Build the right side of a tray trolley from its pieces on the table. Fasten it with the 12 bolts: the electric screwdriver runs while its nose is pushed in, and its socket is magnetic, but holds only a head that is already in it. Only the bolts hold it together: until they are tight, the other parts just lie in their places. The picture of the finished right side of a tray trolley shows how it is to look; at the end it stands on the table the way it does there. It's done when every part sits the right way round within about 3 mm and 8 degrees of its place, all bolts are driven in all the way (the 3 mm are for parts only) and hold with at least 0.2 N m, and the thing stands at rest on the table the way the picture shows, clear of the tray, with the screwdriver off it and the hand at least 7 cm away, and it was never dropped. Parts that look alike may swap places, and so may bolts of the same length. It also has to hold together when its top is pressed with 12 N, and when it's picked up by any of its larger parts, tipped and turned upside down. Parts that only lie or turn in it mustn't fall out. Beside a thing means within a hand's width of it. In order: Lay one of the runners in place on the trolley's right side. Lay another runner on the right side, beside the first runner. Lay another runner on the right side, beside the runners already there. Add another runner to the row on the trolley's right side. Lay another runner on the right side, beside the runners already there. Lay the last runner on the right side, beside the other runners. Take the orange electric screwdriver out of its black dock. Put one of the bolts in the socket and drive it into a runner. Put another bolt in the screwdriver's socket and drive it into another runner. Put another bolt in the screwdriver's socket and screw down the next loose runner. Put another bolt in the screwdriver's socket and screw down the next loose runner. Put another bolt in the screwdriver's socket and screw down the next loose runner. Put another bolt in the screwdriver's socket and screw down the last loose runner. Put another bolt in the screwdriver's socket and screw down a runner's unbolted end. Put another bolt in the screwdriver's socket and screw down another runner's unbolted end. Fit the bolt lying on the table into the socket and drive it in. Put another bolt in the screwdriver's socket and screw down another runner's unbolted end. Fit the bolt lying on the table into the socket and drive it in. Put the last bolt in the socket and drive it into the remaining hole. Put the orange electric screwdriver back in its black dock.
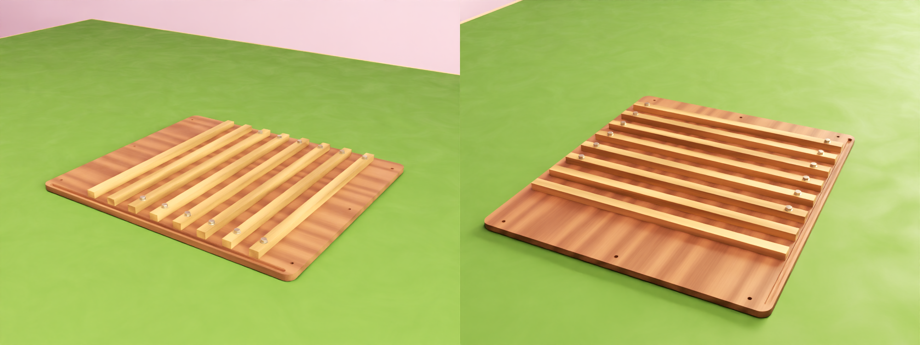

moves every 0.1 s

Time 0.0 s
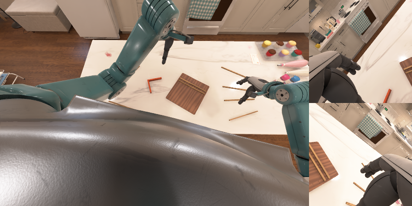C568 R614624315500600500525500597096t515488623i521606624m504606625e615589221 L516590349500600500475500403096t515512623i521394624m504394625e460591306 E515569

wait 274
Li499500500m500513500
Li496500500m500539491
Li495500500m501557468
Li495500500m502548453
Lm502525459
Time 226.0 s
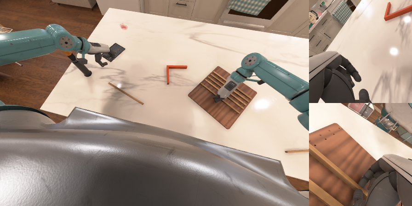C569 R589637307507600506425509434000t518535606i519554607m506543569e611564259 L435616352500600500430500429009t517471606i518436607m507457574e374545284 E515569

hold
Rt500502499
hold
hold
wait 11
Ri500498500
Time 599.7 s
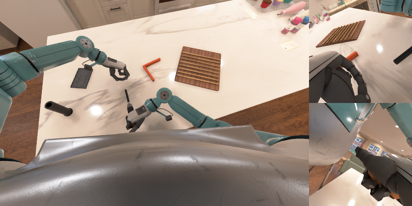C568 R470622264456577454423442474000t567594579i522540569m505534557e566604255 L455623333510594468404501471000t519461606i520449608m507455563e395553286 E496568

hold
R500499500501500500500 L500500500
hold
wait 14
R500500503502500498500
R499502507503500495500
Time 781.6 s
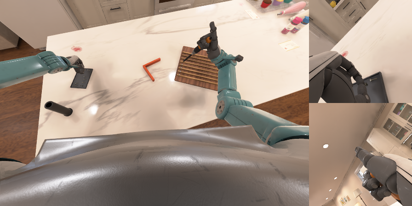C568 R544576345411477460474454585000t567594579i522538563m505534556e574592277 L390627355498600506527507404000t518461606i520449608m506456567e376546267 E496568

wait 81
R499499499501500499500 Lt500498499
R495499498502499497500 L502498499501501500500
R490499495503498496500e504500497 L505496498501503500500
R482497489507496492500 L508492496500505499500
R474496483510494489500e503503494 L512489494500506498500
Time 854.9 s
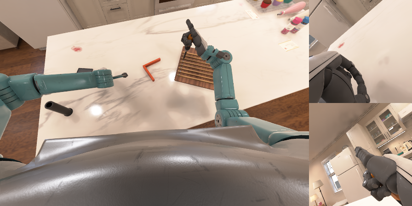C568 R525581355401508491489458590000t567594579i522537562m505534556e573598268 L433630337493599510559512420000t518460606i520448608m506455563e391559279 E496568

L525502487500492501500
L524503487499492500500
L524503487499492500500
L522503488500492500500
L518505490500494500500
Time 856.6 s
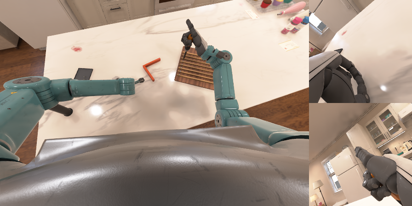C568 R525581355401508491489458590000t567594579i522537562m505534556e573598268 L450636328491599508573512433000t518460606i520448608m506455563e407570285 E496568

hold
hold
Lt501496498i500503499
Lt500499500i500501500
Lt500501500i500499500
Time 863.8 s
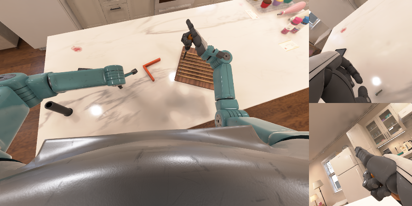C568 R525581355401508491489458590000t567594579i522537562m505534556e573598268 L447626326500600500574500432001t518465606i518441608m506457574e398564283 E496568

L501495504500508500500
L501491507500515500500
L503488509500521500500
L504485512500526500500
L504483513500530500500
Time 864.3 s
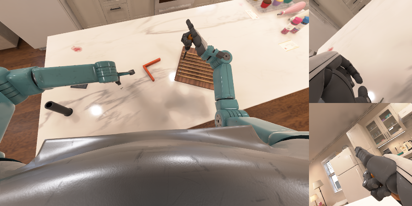C568 R525581355401508491489458590000t567594579i522537562m505534556e573598268 L448620332500600500545500410001t518465606i518441608m506457574e393558283 E496568

L503483513500532500500e481477493
L503484512500532499500
L503485512500532499500
L503486510500532499500
L503488509500531500500
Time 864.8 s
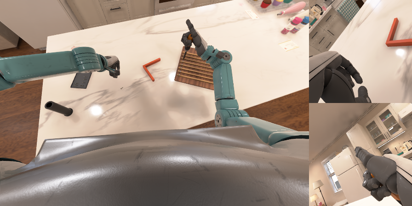C568 R525581355401508491489458590000t567594579i522537562m505534556e573598268 L450612337500600500486500401001t518465606i518441608m506457574e385548278 E496568

L503491508500531500500e492483496
L502494506500532499500
L502495504500533499500
L502497503500532500500
L503499502500532500500
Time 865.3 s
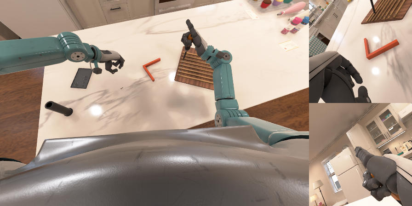C568 R525581355401508491489458590000t567594579i522537562m505534556e573598268 L452609340499600500433499426001t518465606i518441608m506457574e382540278 E496568

L503502500500532500500
L502504498500532500500
L502507496500533499500
L502509494500533499500
L502510493500533500500
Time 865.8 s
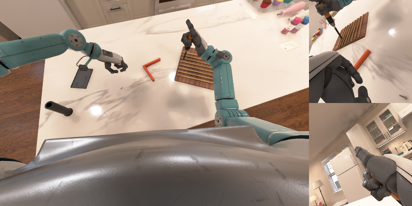C568 R525581355401508491489458590000t567594579i522537562m505534556e573598268 L453613339500600500403500477001t518465606i518441608m506457574e386544281 E496568

L503512492500532500500
L503514491500532500500e518511513
L502516490500532500500
L501517489500532500500
L501517488500531500500
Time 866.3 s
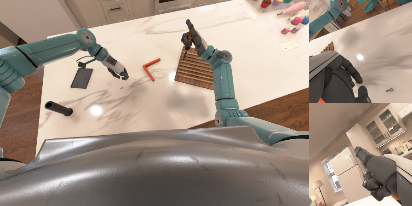C568 R525581355401508492489458590000t567594579i522537562m505534556e573598268 L454621333500600500406500535001t518465606i518441608m506457574e396551287 E496568

L501515490501528500500
L501513492501523501500
L501510494500516501500e514501508
L501506496500510501500
L500502499500505500500
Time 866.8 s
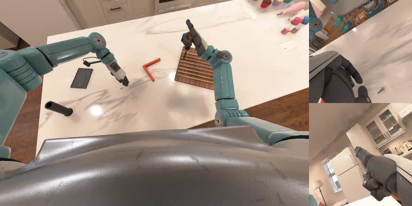C568 R525581355401508491489458590000t567594579i522537562m505534556e573598268 L454626330500600500423500564001t518465606i518441608m506457574e404553292 E496568

hold
L500500500
hold
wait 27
L499502499
L497505498499500499500
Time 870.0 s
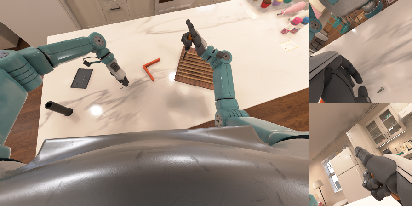C568 R525581355401508491489458590000t567594579i522537562m505534556e573598268 L454626330500600500423500564001t518465606i518441608m506457574e404554292 E496568

L494510497498501498500t500499500i500501499
L491515496497502497500
L491517496497501497500i500501500
L494516497498501498500
L497513498
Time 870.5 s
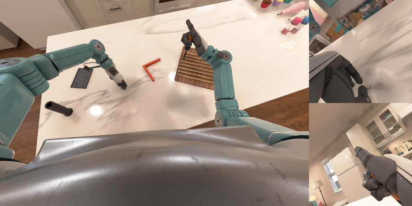C568 R525581355401508491489458590000t567594579i522537562m505534556e573598268 L450634328505600495424506565000t518464606i518441608m507457574e406559291 E496568

L499510499
L500507500
L500505500
L500504500
hold
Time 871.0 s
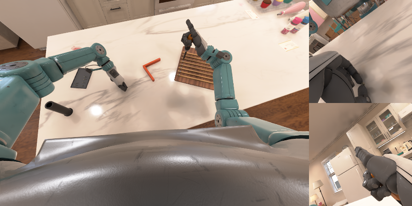C568 R525581355401508491489458590000t567594579i522537562m505534556e573598268 L450637328505600495425506565000t518464606i519442608m507457574e408561291 E496568

hold
Lt499501501
hold
hold
hold
hold
Li499500500
hold
hold
Lt499502502
hold
hold
Lt498502502
hold
hold
hold
Lt499503502
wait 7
Lt499504502
hold
hold
Lt499504503
hold
hold
Lt499503502
hold
hold
hold
hold
hold
Lt499500501i500503500
Lt500497500i501505500
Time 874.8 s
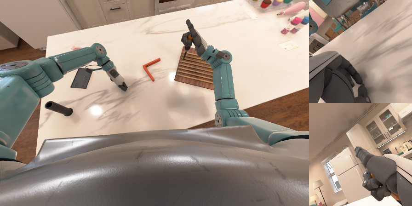C568 R525581355401508491489458590000t567594579i522537562m505534556e573598268 L450637328504600496424506565000t518464606i518443608m507457574e408561291 E496568

hold
L500502500500500499500t500497500i501505500
L500502499
Lt500502500i499500500
Lt500500499i500501499m500500499
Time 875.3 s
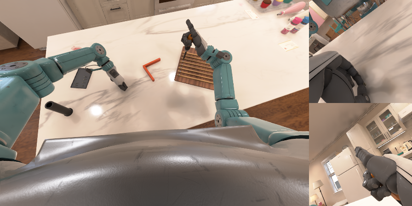C568 R525581355401508491489458590000t567594579i522537562m505534556e573598268 L450637328505600496425507565000t518462606i519447607m507457574e408561291 E496568

Lt500499498i500502498m500500497
hold
Lt500498499i500503499m500500497
Li500502500m500500497
L500500500m500500497
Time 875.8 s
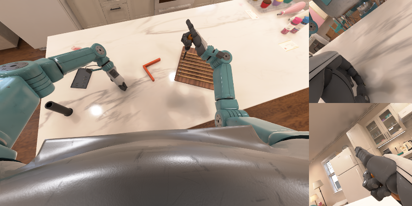C568 R525581355401508491489458590000t567594579i522537562m505534556e573598268 L450637328505600496424507565000t517462605i519448607m507457570e408561290 E496568

L500499500t501498500m500500497
L500496500
L500491500t501497500i501503499
L500487500m500499498
L500483500t501496498i501504498
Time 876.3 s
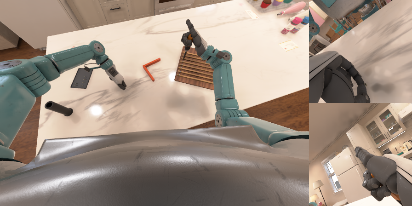C568 R525581355401508491489458590000t567594579i522537562m505534556e573598268 L450633328505600496425507565000t518461606i520449608m507456567e406559290 E496568

L500483500t500495498i500505497m500499498
L500487500m500500497e495491501
L500493500i501505497m500500497
L500497500
hold
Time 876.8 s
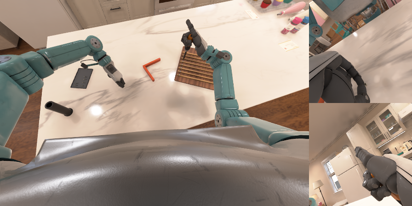C568 R525581355401508491489458590000t567594579i522537562m505534556e573598268 L450628328505600496424507565000t518461606i520449608m507456563e403556290 E496568

hold
Lm500499500
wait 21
Lt501495498
hold
hold
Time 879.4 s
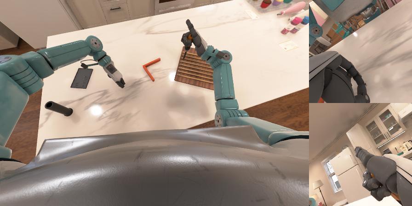C568 R525581355401508491489458590000t567594579i522537562m505534556e573598268 L450628328505600496424507565000t518461606i520449608m507455563e403556290 E496568

Lt501495497
hold
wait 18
R499500498501499500500 L500500499
R497500494502498499500 L500499496500498501500
R495501487503498498500 L500499492499497501500
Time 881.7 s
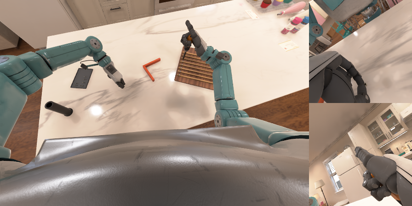C568 R524581353401509490487457589000t567594579i522537562m505534556e573598267 L450628326504600496423506564000t518461606i520449608m507455563e402556290 E496568

R491502478504496498500 L500499486498495501500
R487504469505494497500 L499499480498493502500
R484504461507493496500 L498498476498491502500
R482505456509492496500 L498498474497489502500
R481506454510491496500 L499498474497488502500e478493484
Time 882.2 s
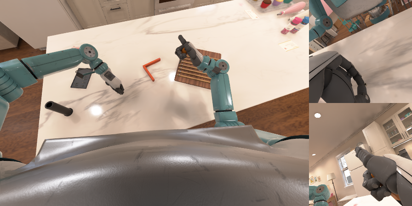C568 R517583336403515482476449583000t567594579i522537562m505534556e573603256 L450628316502600493415506553000t518461606i520449608m507455563e392555283 E496568

R480508453510490496500e503506475 L500498476496488502500
R480509453510490496500e512503477 L500497479496489502500
R480510454510489495500 L500497482496489502500
R481510454510489495500e508501481 L501498486496488502500
R481511454510489495500 L501498491496488502500
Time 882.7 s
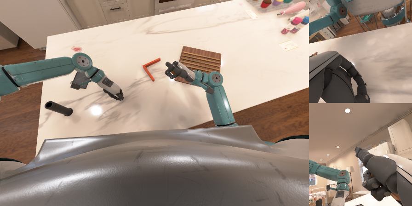C568 R506590308410529467456437564000t567594579i522537562m505534556e576605243 L450626305500599485405504530000t518461606i520449608m507455563e384552276 E496568

R481513455511489495500 L501498495496488501500
R480515456512488495500 L501498500496488501500
R478517457512488495500 L502498505496489501500
R477518459513487494500 L503498510496489501500
R476520461514486494500 L503498514496488501500
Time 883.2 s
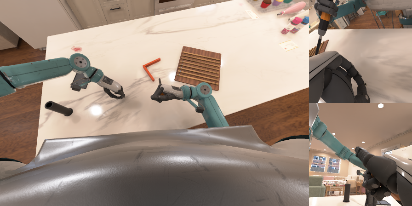C568 R495598286421544458440431541000t567594579i522537562m505534556e575605235 L451625306501598479401504511000t518461606i520449608m507455563e382551274 E496568

R475522464514486493500 L503498518496488501500
R472524467515485493500 L504497522497488501500
R470525471516484493500 L504498525497489501500
R469526476517484493500e491501522 L504498527496489500500e512499513
R470525480517485492500e494499529 L504498528496489500500
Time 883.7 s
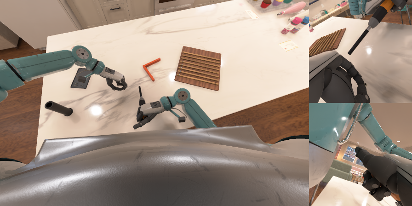C568 R480612269440565453426433502000t567594579i522537562m505534556e571606240 L453624318505596472401502489000t518461606i520449608m507455563e387552279 E496568

R474523485515486493500e495497533 L504498529497490500500
R480519490512489495500e496496531 L504498528497491500500
R486513495509493496500e497496523 L503498525498492500500
R492508498506496498500 L502499519499494500500
R497503499503498499500 L501499513499496500500
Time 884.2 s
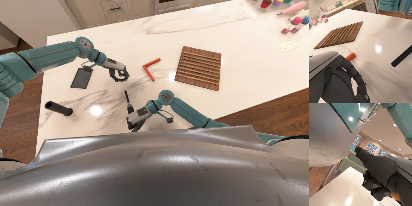C568 R471622264455578457422442476000t567594579i522537562m505534556e568604253 L455623331510594468404501473000t518461606i520449608m507455563e394553285 E496568

R499500500 L501500507499497500500
R500499501 L501500503
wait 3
L500500500
R500499500501500501500
hold
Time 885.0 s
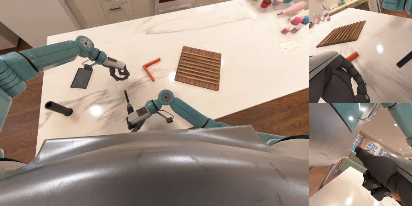C568 R471622264455578457422442476000t567594579i522537562m505534556e568604253 L455623333511594468404501471000t518461606i520449608m507455563e395553286 E496568

hold
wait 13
R500500501501500499500
R500501503502500496500
R499501507504500492500
R499502512506500486500
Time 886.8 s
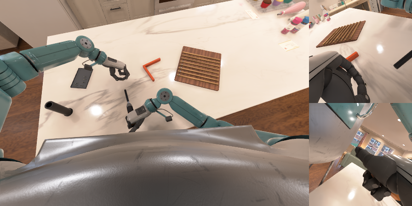C568 R471623266462583460418450474000t567594579i522537562m505534556e567604255 L455623333511594468404501471000t518461606i520449608m507455563e395553286 E496568

R499503516508500481500
R498504519510500479500
R497505519510499479500
R497505518509499480500
R498505517508500484500
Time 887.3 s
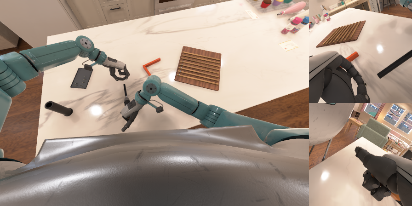C568 R471626276497596474406488468000t567594579i522537562m505534557e559598270 L455623333511594468404501471000t518461606i520449608m507455563e395553286 E496568

R498503515505500490500
R498502512503500495500
R498501508
R498500505
hold
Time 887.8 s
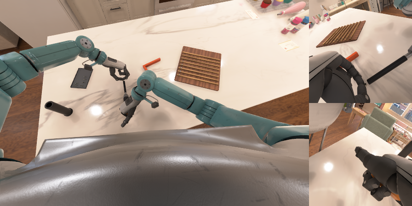C568 R471628281504597477405496468000t567594579i522537562m505534557e555596275 L455623333511594468404501471000t518461606i520449608m507455563e395553286 E496568

hold
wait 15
Lt502495497
hold
hold
hold
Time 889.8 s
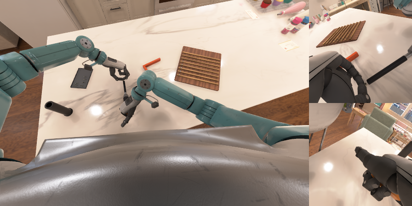C568 R471628281503597477405496468000t567594579i522537562m505534557e555596275 L455623333511594468404501471000t519461606i520449608m507455563e395553286 E496568

hold
hold
Lt500495498
L501501500
L502502500
L503502499500501500500
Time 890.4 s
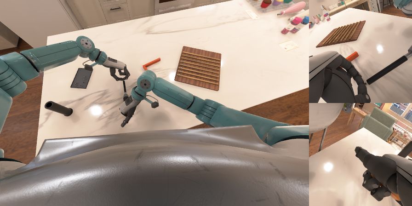C568 R471628281503597477405496468000t567594579i522537562m505534557e555596275 L456623333511594468404501471000t519461606i520449608m507455563e396553286 E496568

L503501499
hold
L501500499
L500500498
hold
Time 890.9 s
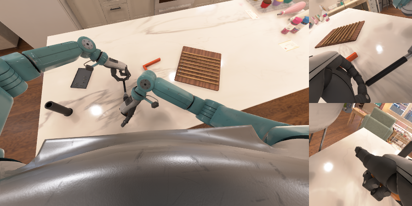C568 R471628281503597477405496468000t567594579i522537562m505534557e555596275 L457623333511594468404501471000t519461606i520449608m507455563e396553286 E496568

Lt501495497
L500499499
L499498499500500499500
L499499499500500498500
L500500499500499497500
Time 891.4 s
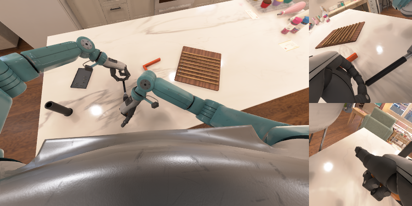C568 R471628281503597477405496468000t567594579i522537562m505535557e555596275 L456623332512594467404502471000t519461606i520449608m507455563e395554286 E496568

L501501500501499498500
R500499500500500500500 L501502500500500501500
L502503500499501504500
L503502501499501505500
L502501501499501505500
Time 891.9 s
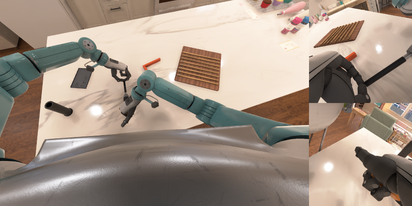C568 R471628281503597477405496468000t567594579i522537562m505534557e555596275 L457624332509594467404499472000t519461606i520449608m507455563e396553287 E496568

L500500500499501504500t500495497
L499499499
L499498499502499495500
L499498499503498490500
L498500499502498492500
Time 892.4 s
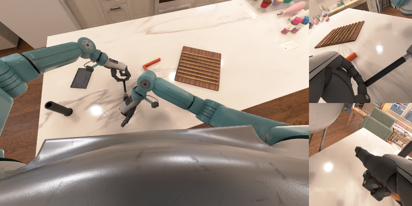C568 R470628281503597477405496468000t567594579i522537562m505535557e555596275 L457623332513594468404503471000t518461606i520449608m507455563e395554285 E496568

R500500501 L499500500
hold
hold
hold
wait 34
Lt500497498i500504498
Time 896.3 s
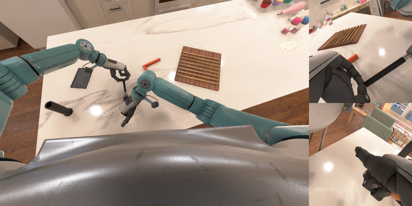C568 R471628281503597477405496468000t567594579i522537562m505535557e555596275 L457624332516594469405506470000t518461606i520449608m507455563e394555284 E496568

Lt500499500i500501500
Lt500501500i500499500
Lt500502500i500498500
Lt500503500i500497500
Lt500503500i500497500
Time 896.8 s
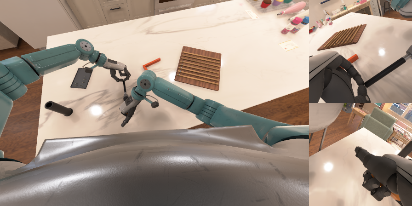C568 R471628281503597477405496468000t567594579i522537562m505535557e555595275 L457624332516594469405506470000t518463606i519447608m507455563e394555284 E496568

Lt501506500i500493500m500501503
Lt500506500i499494500m500501506
Lt500502500i499496500
Lt499499500m499500506
Lm499500505
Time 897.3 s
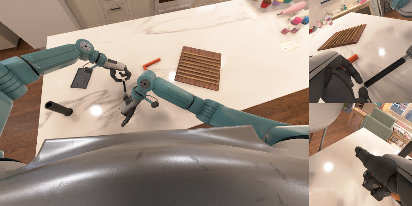C568 R471628281503597477405496468000t567594579i522537562m505535557e555595275 L457624332516594469405506470004t518467606i518440608m506456570e394555284 E496568

Lm500501505
Lt500499500m500500502
Lm500500502
hold
hold
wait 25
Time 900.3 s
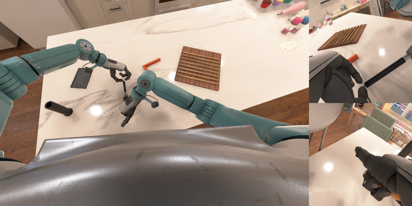C568 R471628281503597477405496468000t567594579i522537562m505535557e555595275 L457624332516594469405506470002t517466606i518440608m506456574e394555284 E496568

hold
hold
hold
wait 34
R501499498
R501499496
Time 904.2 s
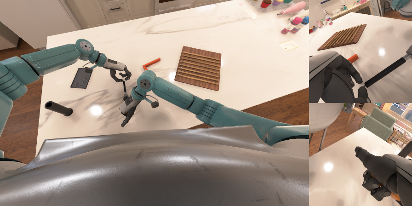C568 R471628281503597477405496468000t567594579i522537562m505535557e555596275 L457624332516594469405506470002t517466606i518440608m506456574e394555284 E496568

R502498492
R503497488
R505494487499502502500
R506491490497505504500
R506486498493509506500
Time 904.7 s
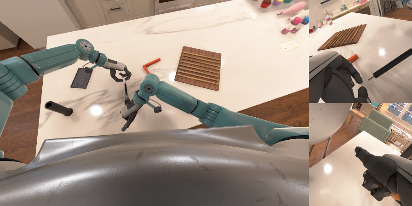C568 R473625275500597475404492471000t567594579i522537562m505535557e559598272 L457623332516594469405506470002t517466606i518440608m506456574e394555284 E496568

R506481508489513509500
R507476518487517512500e522503492
R508473526485520514500
R510471533484521515500
R512470536484521515500
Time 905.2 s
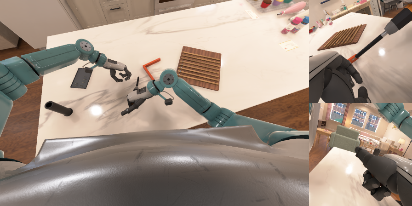C568 R475612285468584456406468508000t567594579i522537562m505535557e568600266 L457623332516594469405506470002t517466606i518440608m506456574e394555284 E496568

R514470538485521514500
R515471540485520514500
R517473541486519513500
R518475542487518512500
R519477543487517512500
